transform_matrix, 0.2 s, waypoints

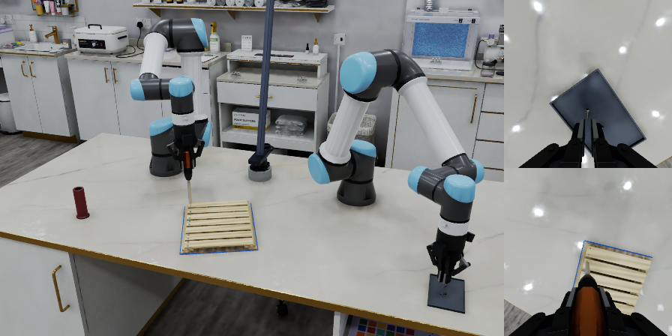R 387 -134 210, 1 2 -100, -62 78 1, 30. L 547 744 50, 1 0 -100, 59 81 0, 8. Camera 1807 642 905, -85 -32 -41, -34 94 -2
right matrix: -0.785 -0.619 0.008 0.387 -0.619 0.785 0.018 -0.134 -0.017 0.009 -1.000 0.210; gripper: 0.030
left matrix: -0.806 0.592 0.006 0.547 0.592 0.806 0.000 0.744 -0.005 0.003 -1.000 0.050; gripper: 0.008

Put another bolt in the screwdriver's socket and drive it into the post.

right matrix: -0.785 -0.619 0.008 0.386 -0.619 0.785 0.018 -0.136 -0.018 0.009 -1.000 0.207; gripper: 0.021
left matrix: -0.788 0.616 0.005 0.546 0.616 0.788 -0.001 0.743 -0.005 0.002 -1.000 0.038; gripper: 0.009
